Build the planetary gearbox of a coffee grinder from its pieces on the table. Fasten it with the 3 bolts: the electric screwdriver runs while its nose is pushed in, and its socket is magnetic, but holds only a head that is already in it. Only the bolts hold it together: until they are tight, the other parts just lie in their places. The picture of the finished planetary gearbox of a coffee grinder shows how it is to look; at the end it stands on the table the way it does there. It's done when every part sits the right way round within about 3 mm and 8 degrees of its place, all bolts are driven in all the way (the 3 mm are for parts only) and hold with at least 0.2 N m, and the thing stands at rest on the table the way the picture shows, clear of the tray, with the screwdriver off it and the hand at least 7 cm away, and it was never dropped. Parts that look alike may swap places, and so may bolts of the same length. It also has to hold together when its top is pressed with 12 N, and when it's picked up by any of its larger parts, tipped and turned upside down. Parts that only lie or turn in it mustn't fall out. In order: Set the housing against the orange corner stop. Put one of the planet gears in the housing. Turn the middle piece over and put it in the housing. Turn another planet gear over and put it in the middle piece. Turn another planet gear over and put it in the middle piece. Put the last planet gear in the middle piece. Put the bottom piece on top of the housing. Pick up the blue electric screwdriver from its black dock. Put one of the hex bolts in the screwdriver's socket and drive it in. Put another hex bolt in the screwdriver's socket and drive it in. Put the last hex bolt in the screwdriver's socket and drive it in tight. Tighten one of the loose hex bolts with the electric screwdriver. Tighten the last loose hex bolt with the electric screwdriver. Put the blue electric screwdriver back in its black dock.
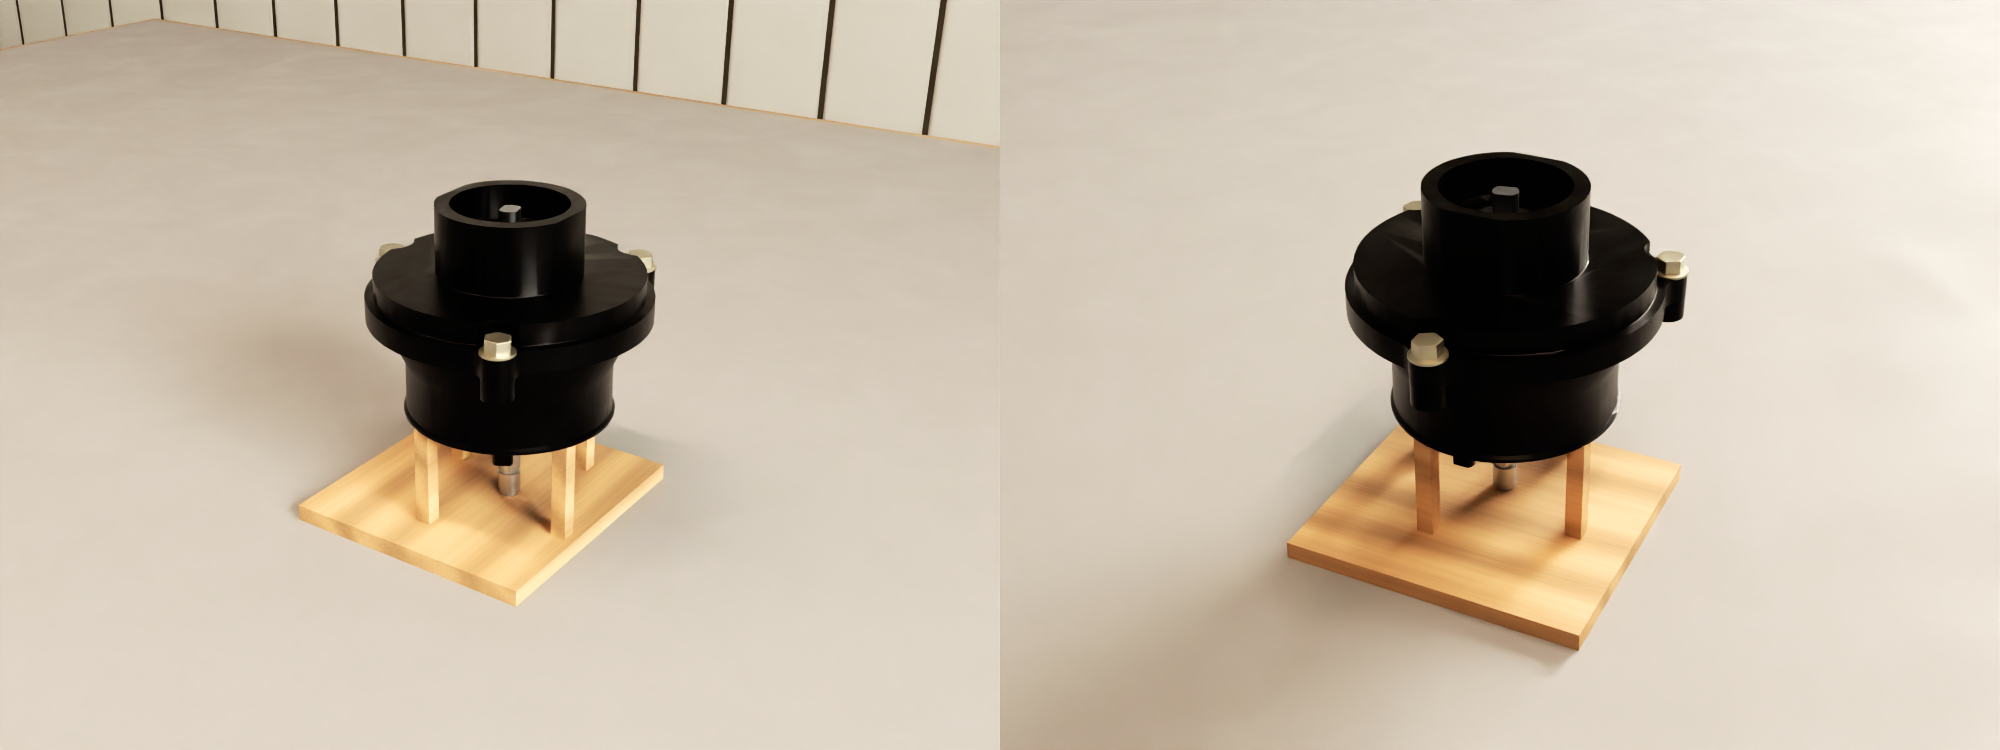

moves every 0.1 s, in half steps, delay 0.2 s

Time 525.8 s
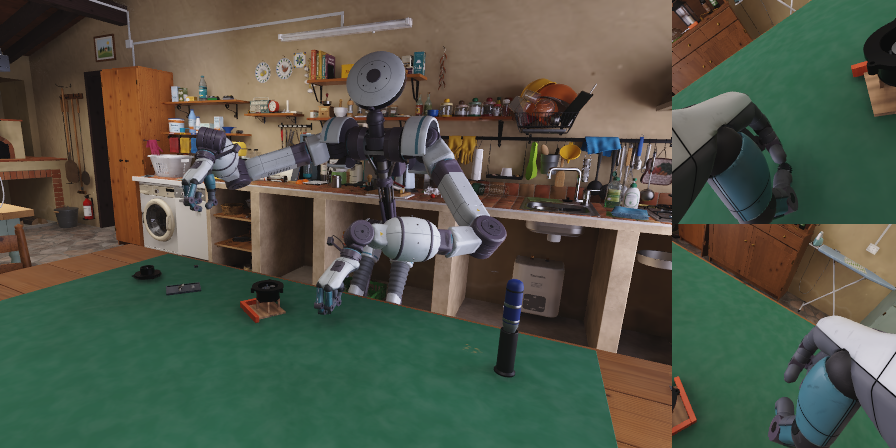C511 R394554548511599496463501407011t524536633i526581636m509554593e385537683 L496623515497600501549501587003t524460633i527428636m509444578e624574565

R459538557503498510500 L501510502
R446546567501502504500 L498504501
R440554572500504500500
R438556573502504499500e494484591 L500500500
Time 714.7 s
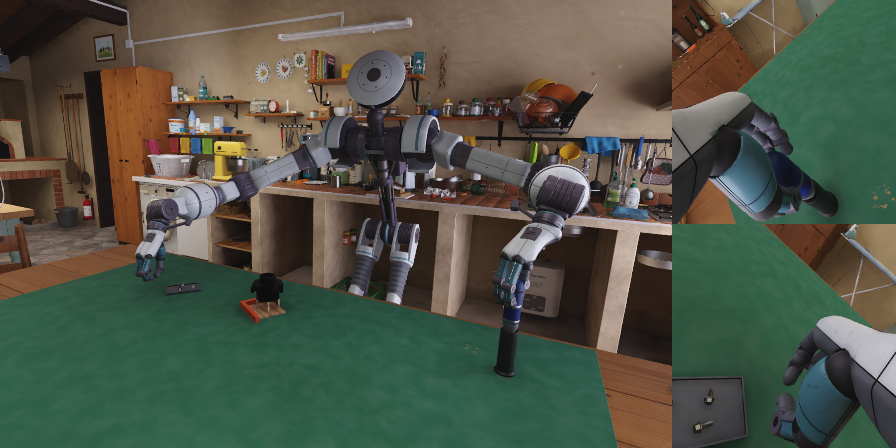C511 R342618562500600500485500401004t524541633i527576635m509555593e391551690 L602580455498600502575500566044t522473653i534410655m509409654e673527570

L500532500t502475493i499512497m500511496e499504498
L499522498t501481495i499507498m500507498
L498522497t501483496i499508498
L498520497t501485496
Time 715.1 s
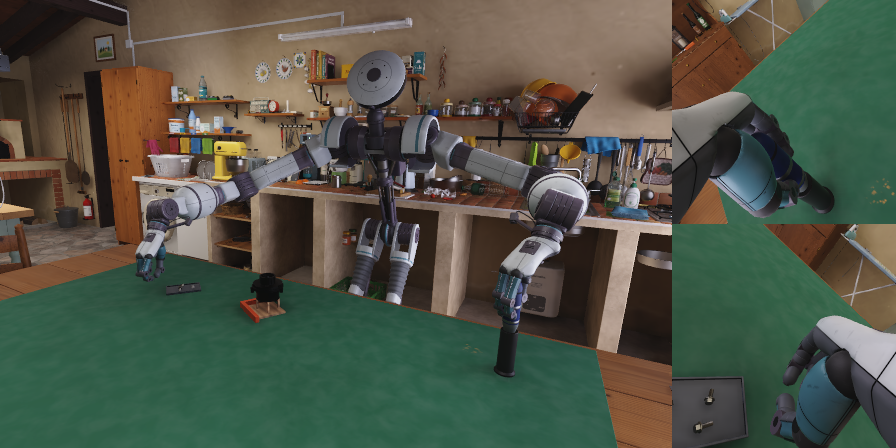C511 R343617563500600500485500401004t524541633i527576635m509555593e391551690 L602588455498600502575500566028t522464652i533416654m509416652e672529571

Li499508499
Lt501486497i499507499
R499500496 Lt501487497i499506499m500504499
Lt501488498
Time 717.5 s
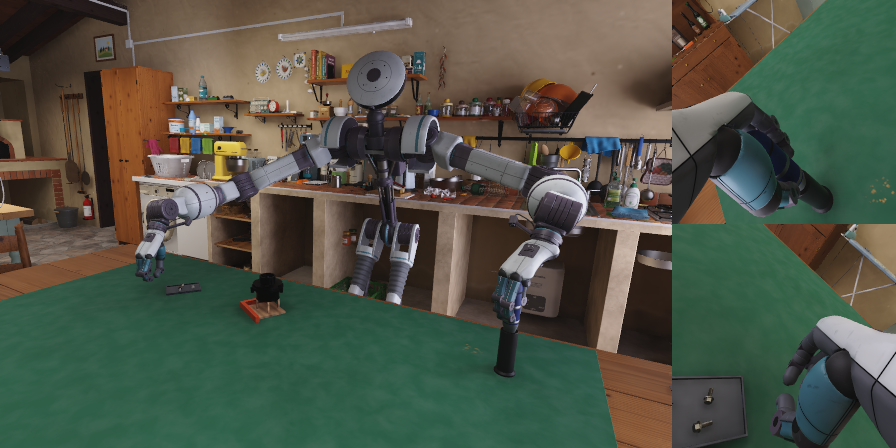C511 R342618563500600500485500401004t524541633i527576635m509555593e391551690 L602590455498600502575500566031t522467653i534416654m509415654e672529571

Lt502478494i499510497m499509497
Lt502473492i498512497m499511496
hold
Lt502473492i498513497m500511496
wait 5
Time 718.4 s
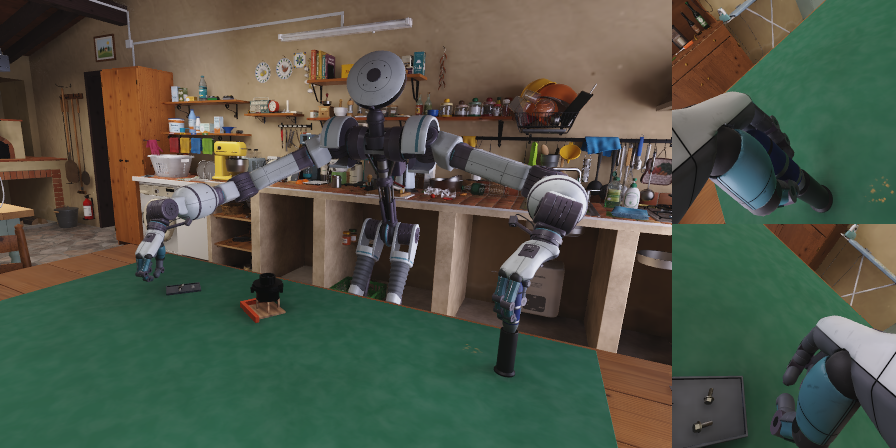C511 R342618563500600500485500401004t524541633i527576635m509555593e391551690 L602590455498600502575500566027t522465653i533418654m509417654e672529571

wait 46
Lm499510497
Li499513496
hold
hold
hold
hold
hold
hold
hold
hold
hold
hold
hold
hold
hold
hold
hold
hold
hold
hold
hold
hold
hold
hold
hold
hold
hold
hold
hold
hold
Lm500510496
hold
hold
hold
hold
hold
hold
hold
hold
hold
Lt502473491
hold
hold
hold
hold
hold
hold
hold
hold
hold
hold
hold
hold
hold
Li498513496
hold
hold
hold
hold
hold
hold
Lm500510497
hold
hold
hold
hold
hold
hold
hold
hold
hold
hold
hold
hold
hold
hold
hold
hold
hold
hold
hold
hold
hold
hold
hold
hold
hold
hold
hold
Lt502477493i498511497m500508497
Lt501490498i499505499m500504499
Lt500501500i500499500m499500500
Lm500499500
Li500499500
Lt500500499i500499500m500498500
Lt500501500i500497500m500497500
Lt500501500
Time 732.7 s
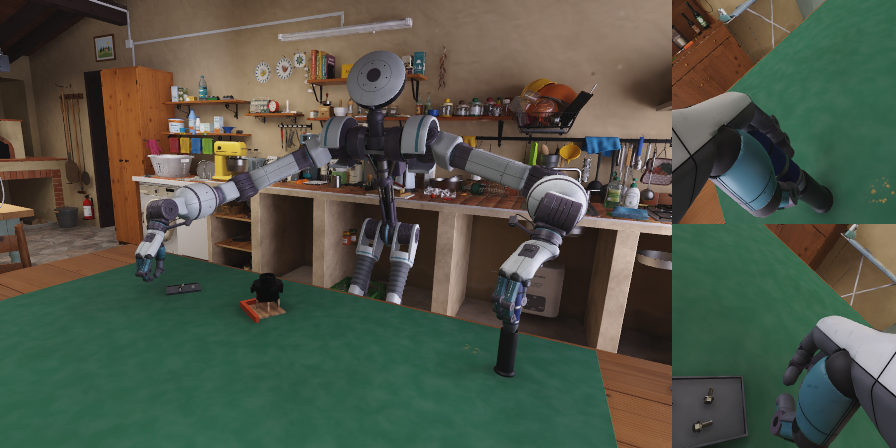C511 R342618563500600500485500401004t524541633i527576635m509555593e391552690 L602590455498600502575500566031t522468653i534417654m508416654e672529570

Lt500501500i500499500m500499500
hold
Lm500501500
hold
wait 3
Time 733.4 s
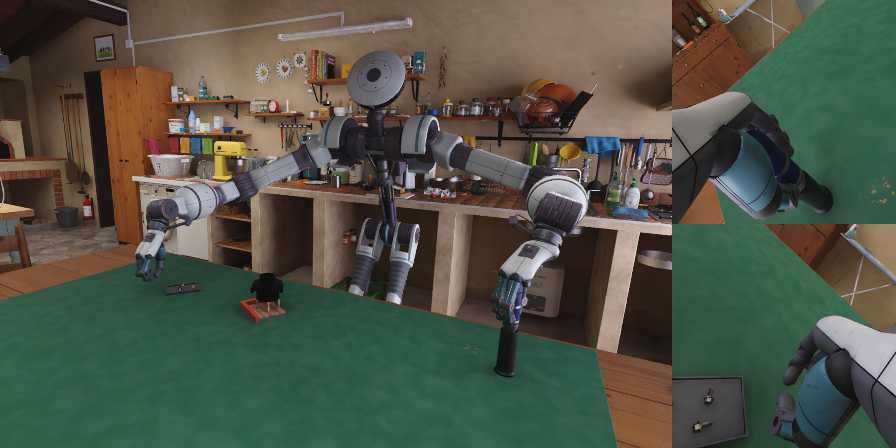C511 R342618563500600500485500401004t524541633i527576635m509555593e391551690 L602591455498600502575500566034t521469653i534415654m508415654e672529570

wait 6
L500502500
hold
L500504500
L499506498
L500506500
L498504501t500499500
L498504501
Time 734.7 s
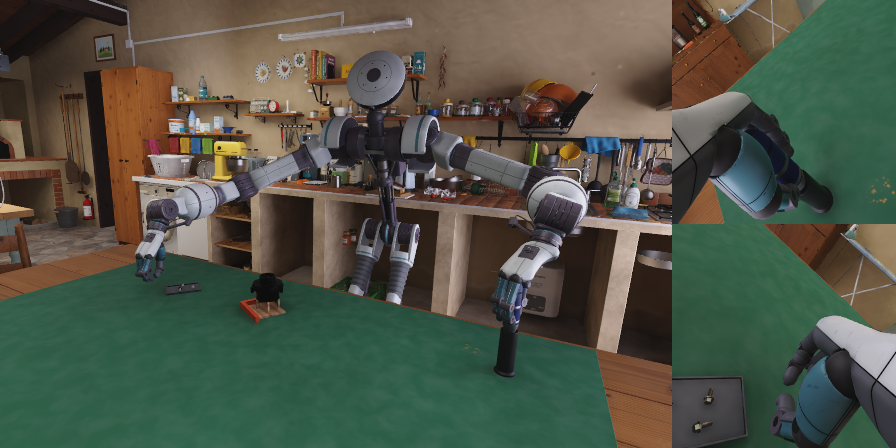C511 R342618563500600500485500401004t524541633i527576635m509555593e391551690 L602591455498600502575500566034t521470653i534415654m508415654e672529570

L500506500
L500506500
L500506500
hold
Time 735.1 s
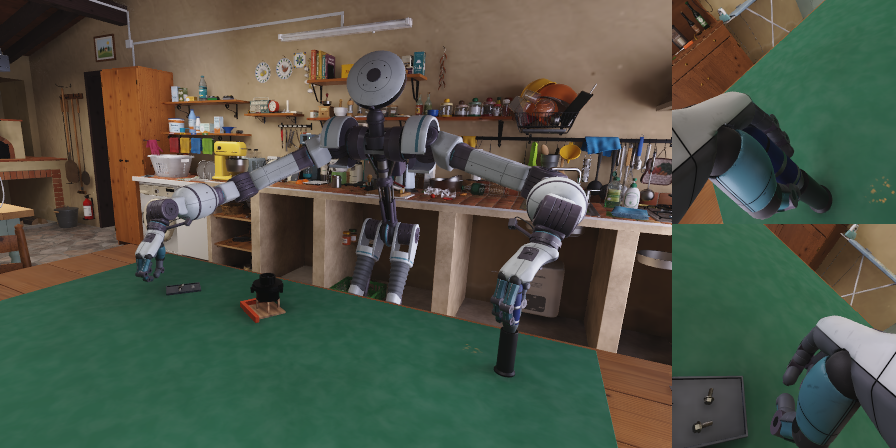C511 R342618563500600500485500401004t524541633i527576635m509555593e391551690 L602592455498600502575500566034t521469653i534415654m508415654e672530571

L499506498
L499506498
L500506500
L500506500
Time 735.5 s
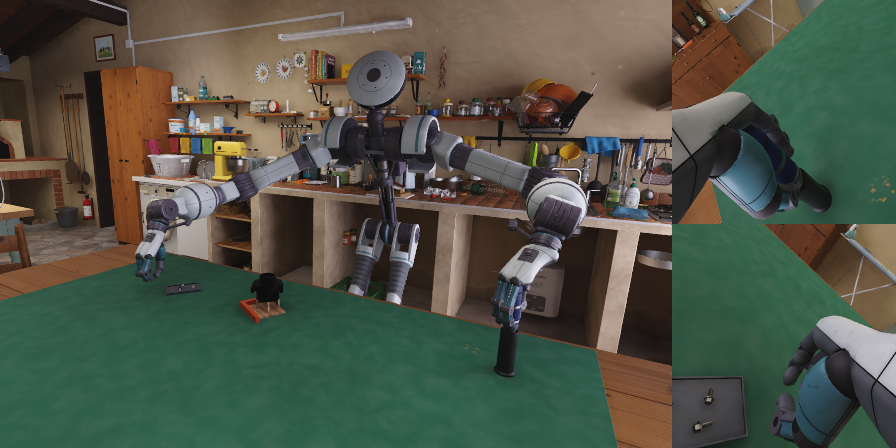C511 R342618563500600500485500401004t524541633i527576635m509555593e391551690 L602593455498600502575500566034t521469653i534415654m508415654e672530570

hold
L500504500t501498500
L500500500
hold
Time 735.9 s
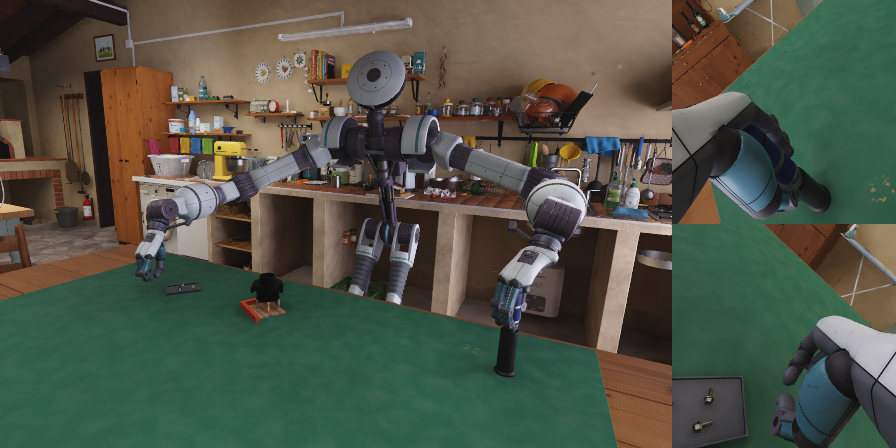C511 R342618563500600500485500401004t524541633i527576635m509555593e391551690 L602594455498600502575500566034t521470653i534415654m508415654e672530570

hold
hold
Lt500498500
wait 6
Lt500499500i500503500m501503500
Lt499500500i500506500m501506500
Lt499500500i500509500m500509500
Lt500499500i500504500m500503500
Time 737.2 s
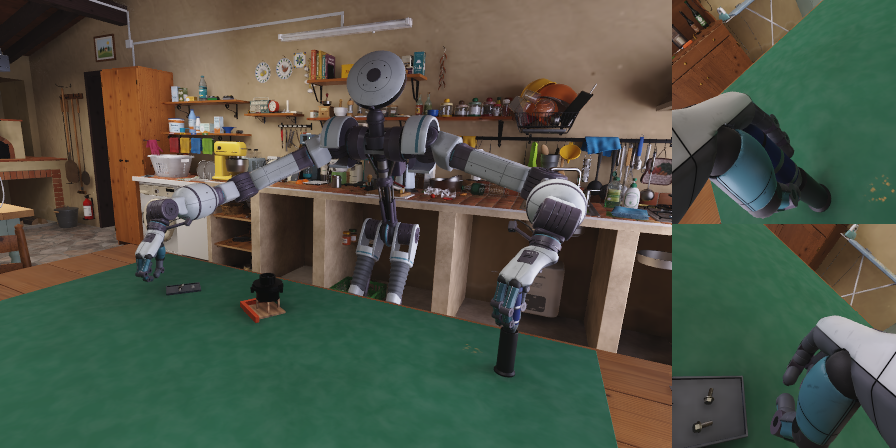C511 R342618563500600500485500401004t524541633i527576635m509555593e391552690 L602594455498600502575500566033t521470653i534416654m509416654e672530571

Lt501488498i499502499m500502499
Lt502476494i498505498m500505497
Lt503469491i498510496m499510495
Lt503472491
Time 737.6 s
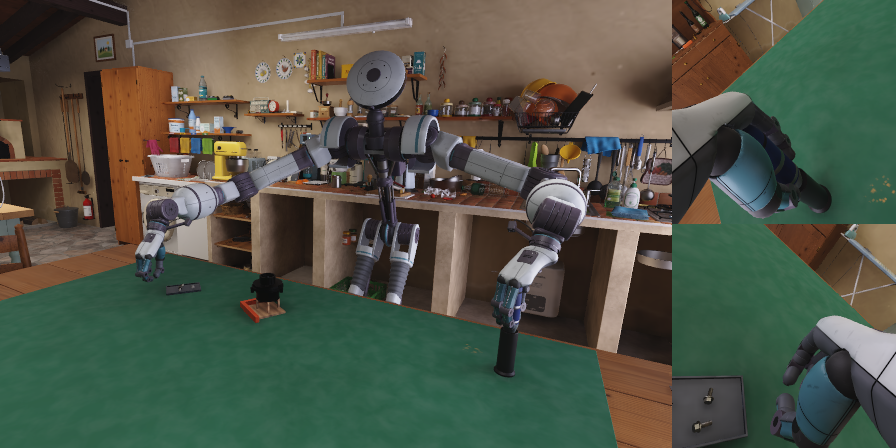C511 R342618563500600500485500401004t524541633i527576635m509555593e391551690 L602594455498600502575500566029t521469653i534420654m509419654e672530570

Lt503472491i499513496m499513495
hold
hold
hold
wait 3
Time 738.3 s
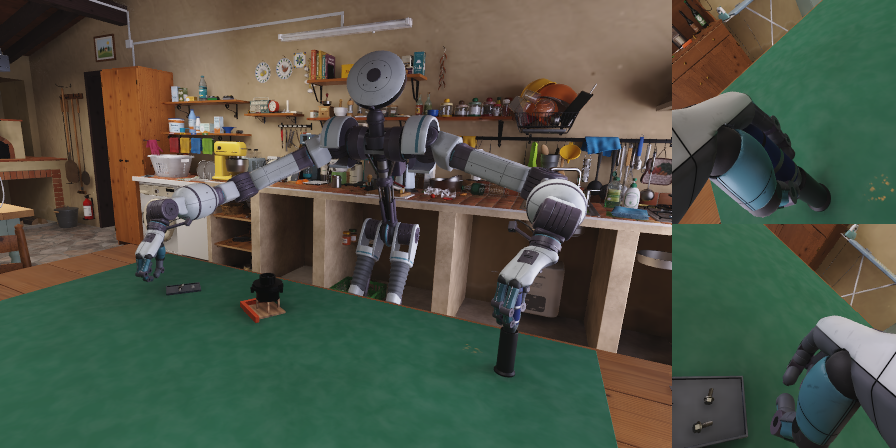C511 R342618563500600500485500401004t524541633i527576635m509555593e391551690 L602594455499600502575500566027t521467653i534420654m509419654e672530571

hold
hold
hold
hold
hold
hold
hold
hold
hold
hold
hold
hold
hold
hold
hold
hold
hold
hold
hold
hold
hold
hold
hold
hold
hold
hold
hold
Lt502472491
hold
hold
hold
hold
hold
hold
hold
hold
hold
hold
hold
hold
hold
hold
hold
hold
hold
hold
hold
hold
hold
hold
Li497513496
hold
hold
hold
hold
hold
hold
hold
hold
hold
hold
hold
hold
hold
hold
hold
hold
hold
hold
hold
hold
Li499513496
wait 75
R500500500500502500500t500501500 Lt502472491
R503502500500506500500t500503499i500498499m500500499
R506502501500512500500t501505498i501496498m500499496
R511502501500520500500t501507497i501494497
R515502503500528500500i501495498m500500496
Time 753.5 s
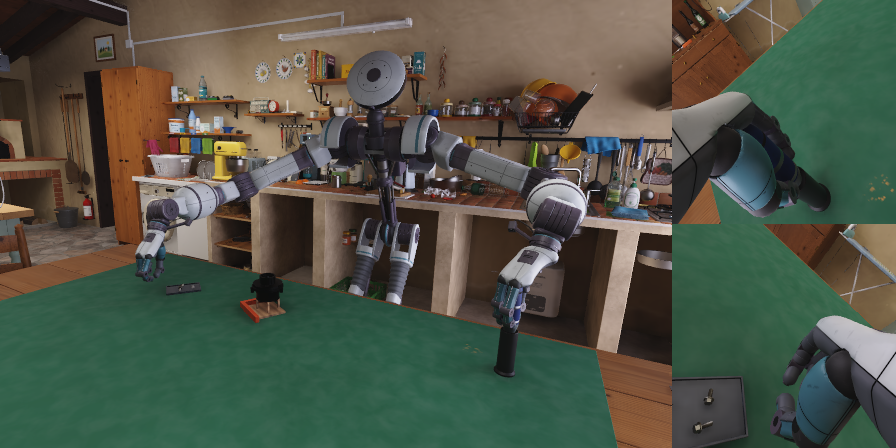C511 R342618563500600500484500401004t524541633i527576635m509555593e391552691 L602594455498600502575500566027t521467653i534420654m509419654e672530571

R518506504500534500500t499497502i499502502m500500503
R519506505500536500500m500500503
R521504504500536500500m500500503
R520504502500536500500m500500502
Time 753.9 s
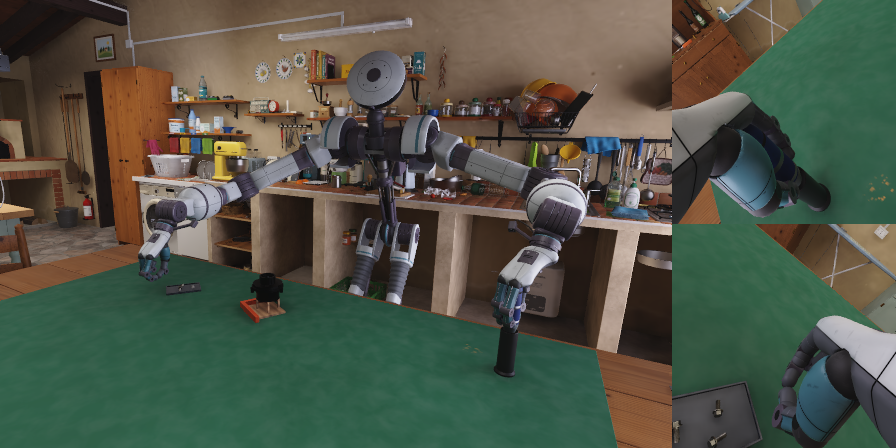C511 R345618563500600500464500407000t525547631i527570633m509554589e391552695 L602594455498600502575500566027t521467653i534420654m509419654e672530571

R520504502501536502500t500499500
R521504504501536502500
R521506504500536500500
R518506504500536500500
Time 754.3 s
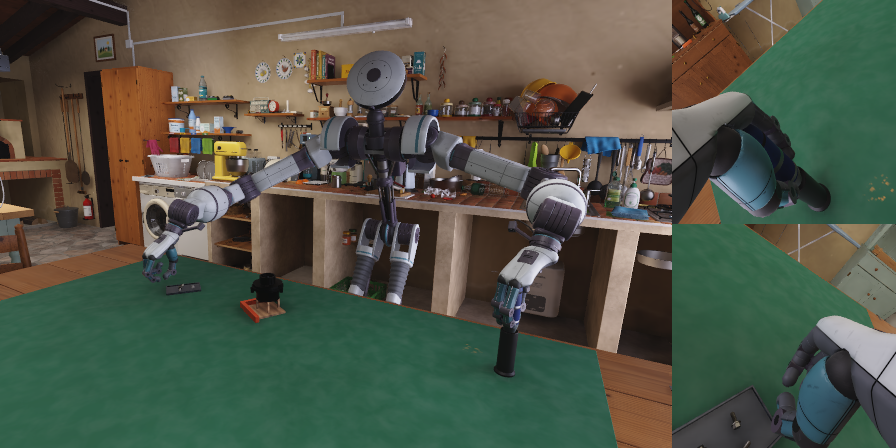C511 R350619564500600500441500420001t524542633i527574635m509554593e392555697 L602594455498600502575500566027t521467653i534420654m509419654e672530571

R519506505501538502500e510516487
R521504504503538500500
R520504502503536500500
R520504502503536500500
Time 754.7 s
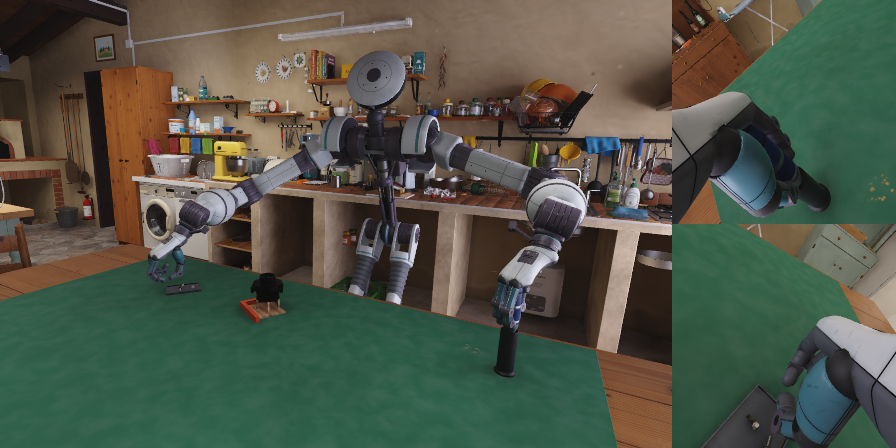C511 R353620565500600499423500436001t524542633i527574635m509554593e395559696 L602594455498600502575500566027t521467653i534420654m509419654e672530571

R521506504501536502500
R521504504501538502500
R521506504502536499500
R518508504503532500500
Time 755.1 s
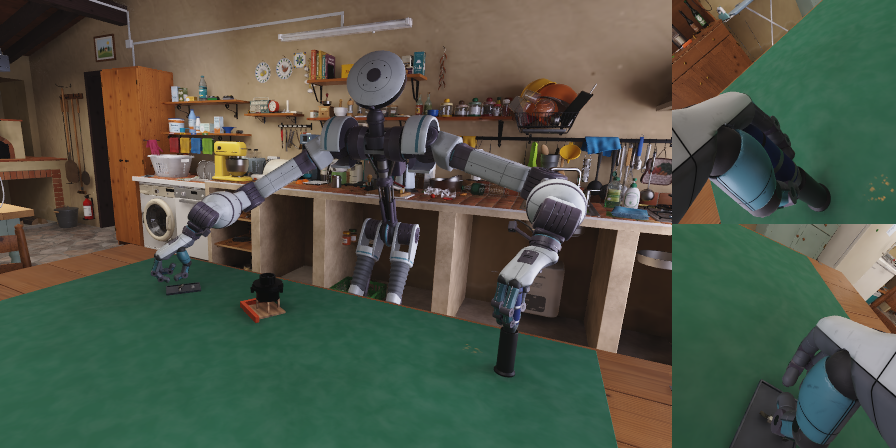C511 R358620566499600499407499462001t524542633i527574635m509554593e398564692 L602594455498600502575500566027t521467653i534420654m509419654e672530571

R517516502503528500500e514512472
R514520502503522500500
R508522501503514500500
R504524502502506499500
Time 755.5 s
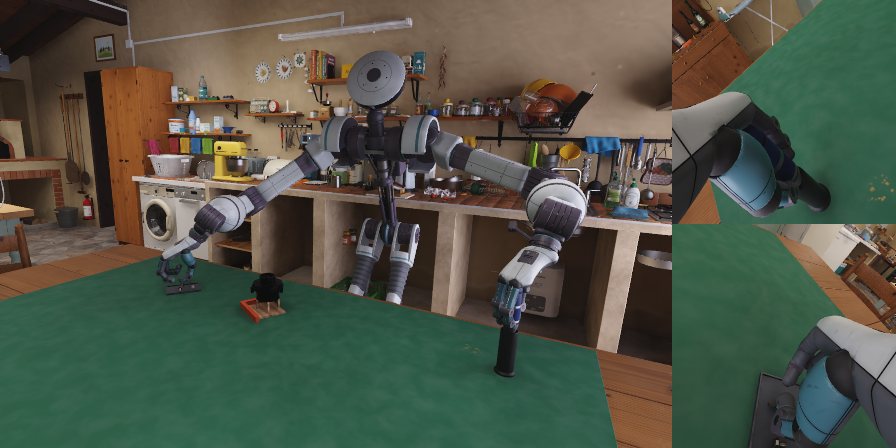C511 R362622567499600499401499486001t524542633i527574635m509554593e401568687 L602594455498600502575500566027t521467653i534420654m509419654e672530571

R502520499
R500514497
hold
hold
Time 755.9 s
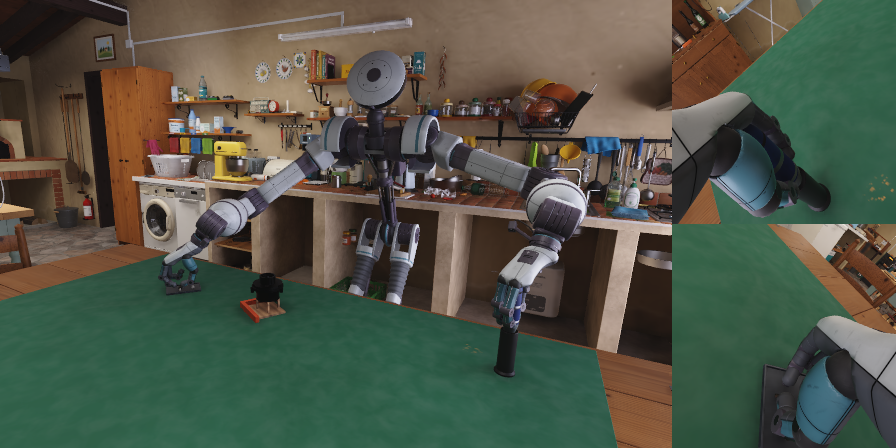C511 R363626567500600500400500493001t524542633i527574635m509554593e403570685 L602594455498600502575500566027t521467653i534420654m509419654e672530571

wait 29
R500502500
hold
R498504501
R498504501
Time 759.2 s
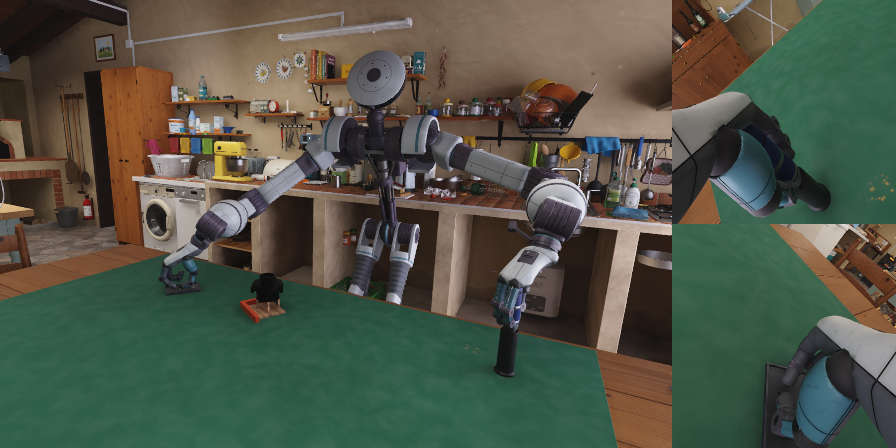C511 R363627567500600500400500492001t524542633i527574635m509554593e403570684 L602594455498600502575500566027t521467653i534420654m509419654e672530571

R500504500
R500504500
R500504500
R500504500
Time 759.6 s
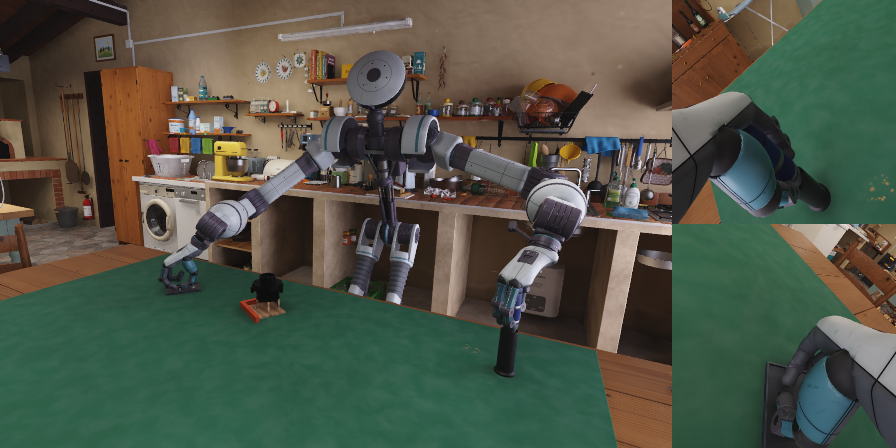C511 R363628567500600500400500492001t524542633i527574635m509554593e403570685 L602594455498600502575500566027t521467653i534420654m509419654e672530571

R500504500
hold
R500502500
R499504498 Li497513496
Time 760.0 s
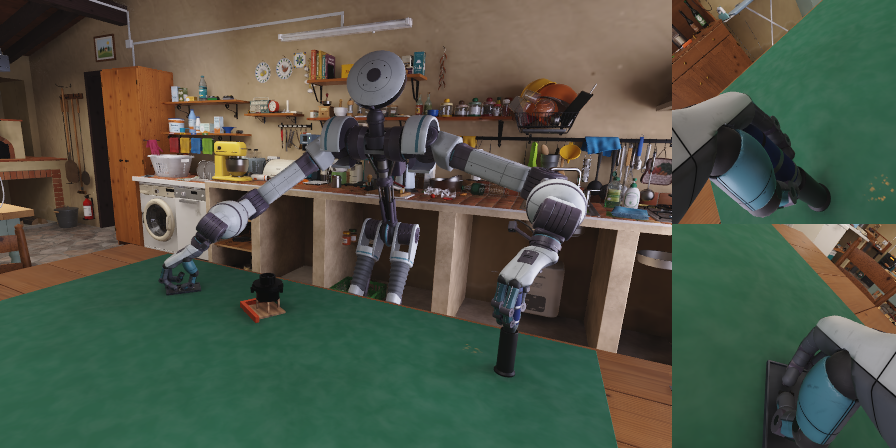C511 R363629567500600500400500492001t524542633i527574635m509554593e404570685 L602594455498600502575500566027t521467653i534420654m509419654e672530571

hold
R500504500
R500504500
R500506500
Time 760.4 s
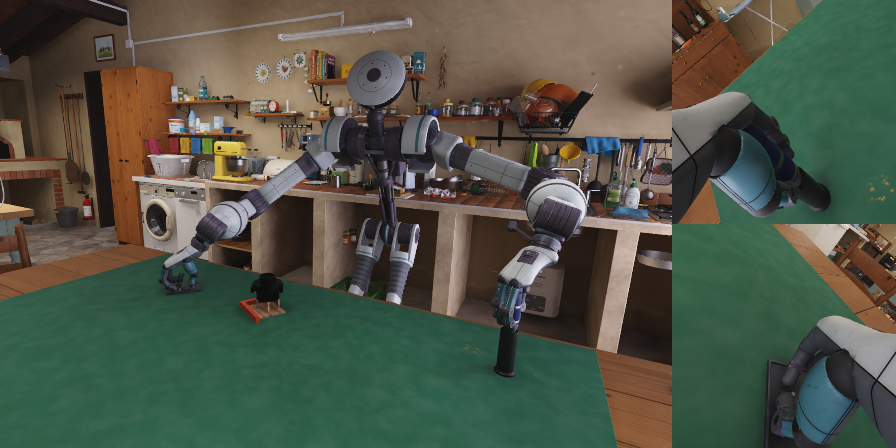C511 R363629567500600500400500492001t524542633i527574635m509554593e404571685 L602594455498600502575500566027t521467653i533419654m509419654e672530571

R500500500 L500500500500500500500
Ri500501501
hold
hold
hold
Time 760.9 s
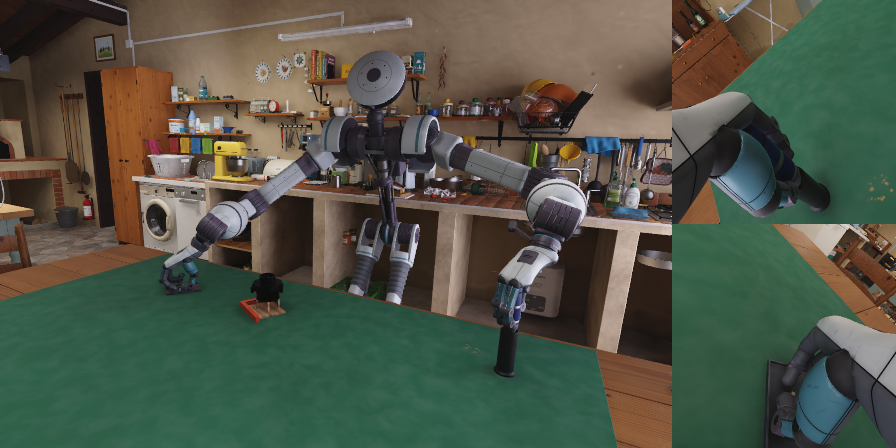C511 R363629567500600500400500492001t524542633i527574635m509554593e404571685 L602594455499600502575500566027t521467653i532419654m509419654e672530571

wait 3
Ri499501501
hold
hold
Ri499500500
Rt500502499i500498499m500500499
R500502500t501504498i501496498m500500496
Rt501506498i501495498m500499496
Ri501496498m500500496 Li499513496
Ri500497499m500500496
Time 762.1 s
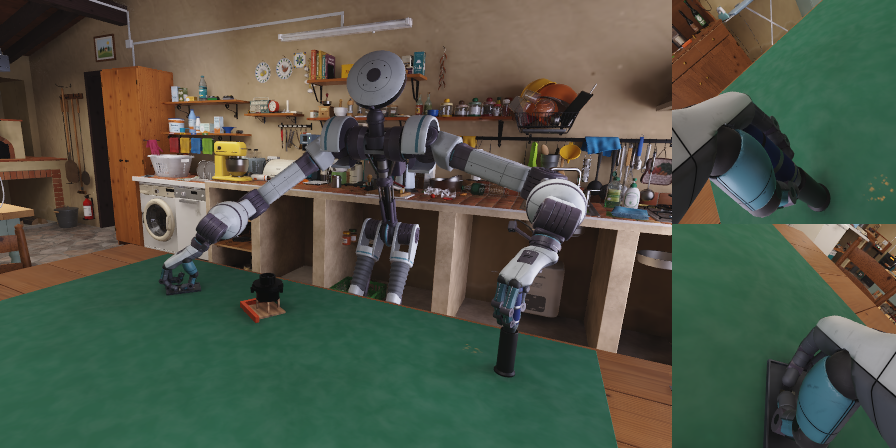C511 R363629567500600500400500492000t524545632i527572634m509554591e404571685 L602594455498600502575500566027t521467653i532419654m509419654e672530571

Rt500502500m500500496
R500502500t500502500i500498500m500500496
Rm500500496
R500504500m500500496
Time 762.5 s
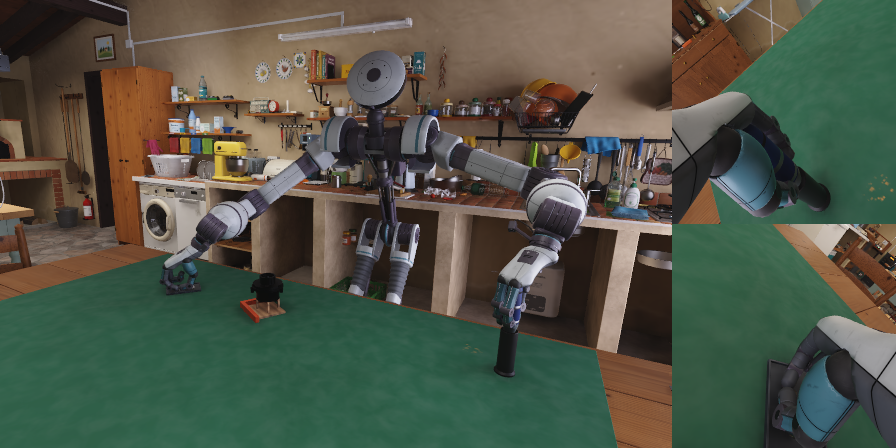C511 R363629567500600500400500492000t525548631i528569633m509554586e404571685 L602594455498600502575500566027t521467653i533419654m509419654e672530571

Ri500499500m500500496
Rt500500501m500501498
Rt500501500
Rt500503499i501497499
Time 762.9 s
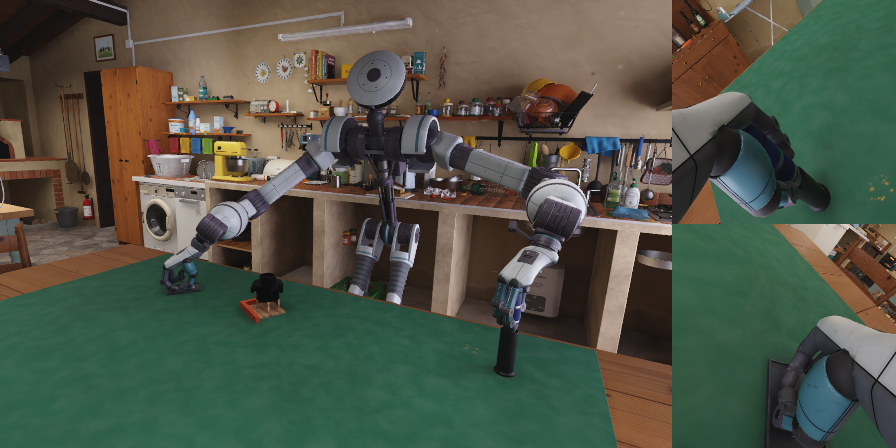C511 R363630567500600500400500492000t525549632i528568634m509554581e404571685 L602594455498600502575500566027t521467653i533419654m509419654e672530571

Rt500502499i500498499m500501499
Rt500501500i500498500m500501501
Rm500500502
hold
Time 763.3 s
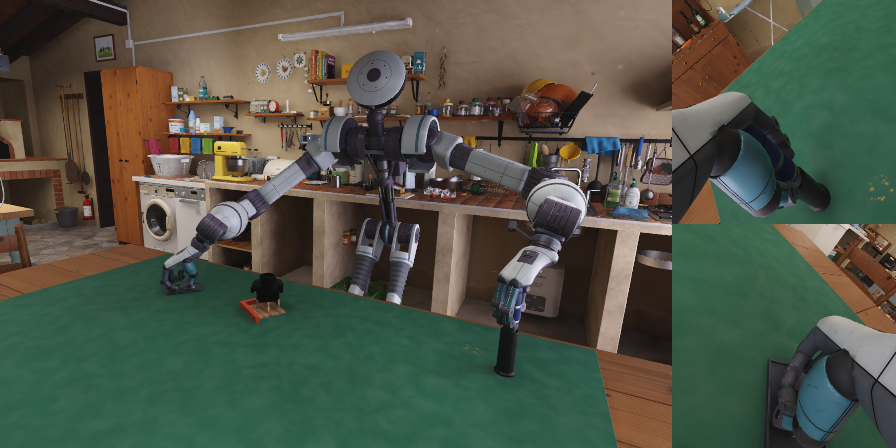C511 R363630567500600500400500492000t525549632i528568634m509555580e404571685 L602594455498600502575500566027t521467653i533419654m509419654e672530571

Rm500499502
Rt500502499
Rm500500501
Re582588485
Rm500500501
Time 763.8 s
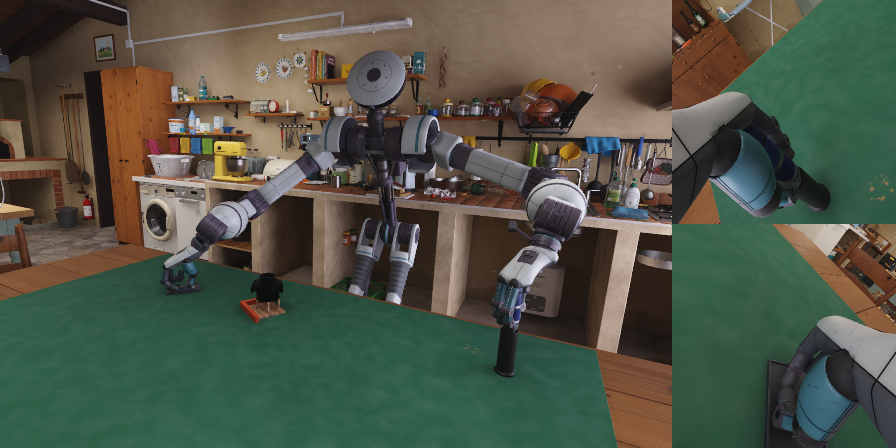C511 R363630567500600500400500492000t525549632i528568634m509554583e404571685 L602594455498600502575500566027t521467653i533419654m509419654e672530571

Ri500497499
Rt500503499m500500499
hold
Rt500504498i500497498m500501497
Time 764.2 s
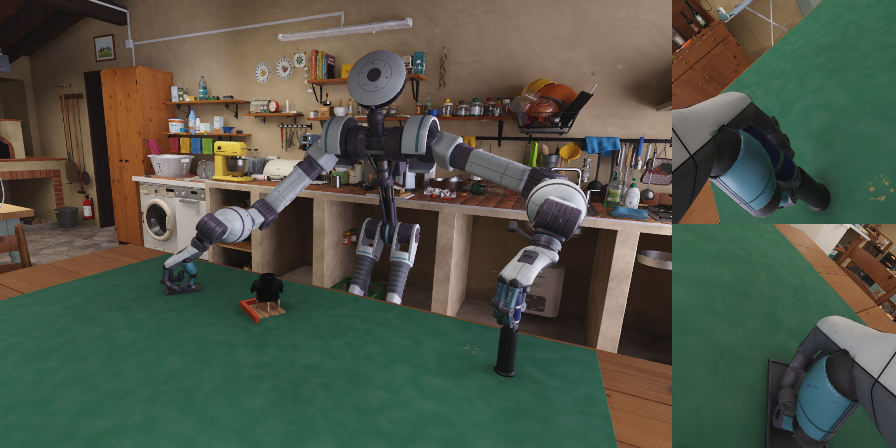C511 R363629567500600500400500492000t525549632i528567634m509554584e414582683 L602594455498600502575500566027t521467653i533419654m509419654e672530571

Ri501497498m500501497
Rm500501497
hold
hold
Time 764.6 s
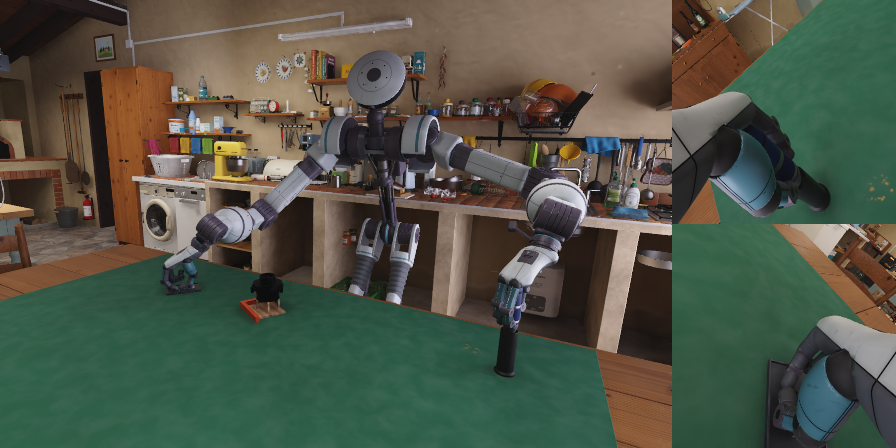C511 R363630567500600500400500492000t525549632i528567634m509555581e414582683 L602594455498600502575500566027t521467653i533419654m509419654e672530571

Rm500500499
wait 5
R500500500t501504499 L499498498
R500496500 L499494498
R502486499 L500478500
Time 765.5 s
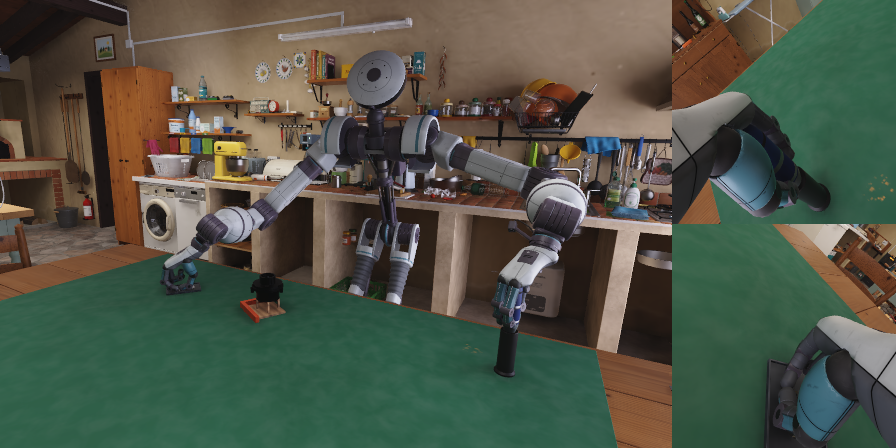C511 R363630567500600500400500492000t525549632i528567634m509556579e414582683 L602594455498600502575500566027t521467653i533419654m509419654e672530571

R502476499i500496498 L500458500
R503472498501496504500 L500430500m500513495
R510474497503492508500 L500412500
R519476495504486512500 L500398497
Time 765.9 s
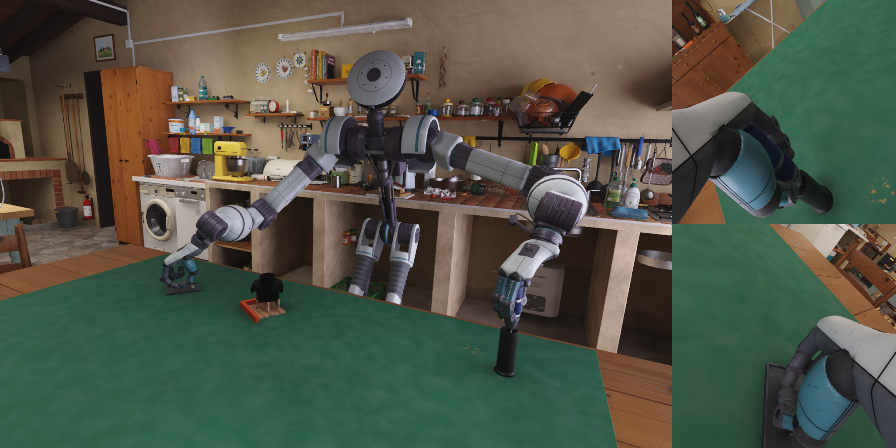C511 R363626567499600500400499492000t525549632i528568634m509556579e414581683 L602588455498600502575500566027t521467653i533419654m509419654e672529571

R527480492503478518500 L500396500
R531484488504474522500 L488404507
R536484487506472524500 L471416515500498500500
R536484487507472525500 L447440526e501482494
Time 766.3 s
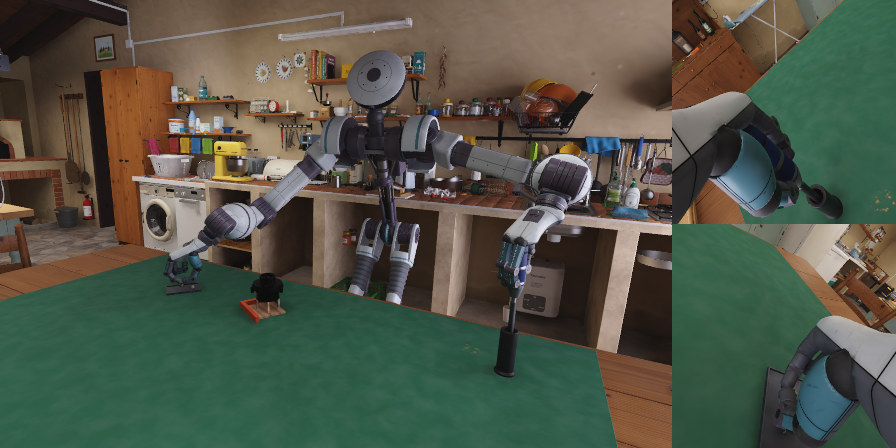C511 R367621566488599502403489479000t525549632i528568635m509556579e412580685 L602568455498600502575500566027t521467653i533420654m509419654e673523570

R534486489507470525500e486490518 L427462536500496500500
R534486489506470524500 L415478543500496500500
R534482489504472525500 L412482543500496500500
R537488492506472524500 L410492547501496502500
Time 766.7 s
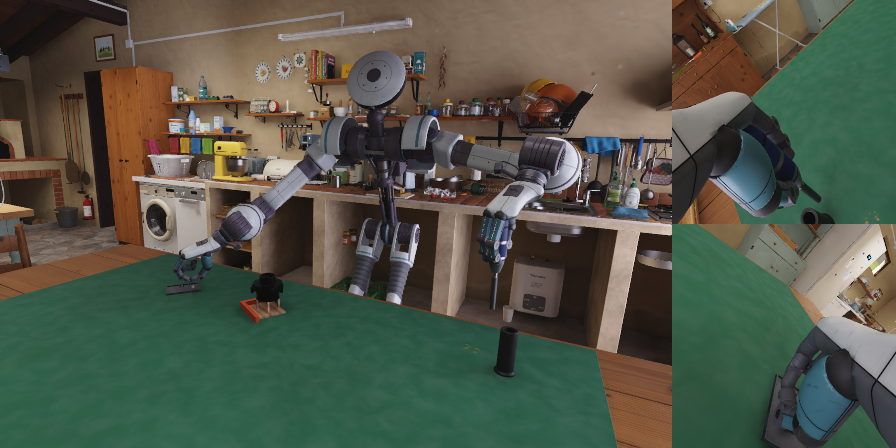C511 R374618563469595503413473458000t525549632i528568635m509556579e410580688 L590557461499600502573500568027t521467653i533420654m509419654e673520569

R535486490506470524500 L406490548501494502500
R534486489506470524500 L404488549
R535486490506470524500 L402488550500496500500
R535486490506470524500e484484515 L400488550500494500500
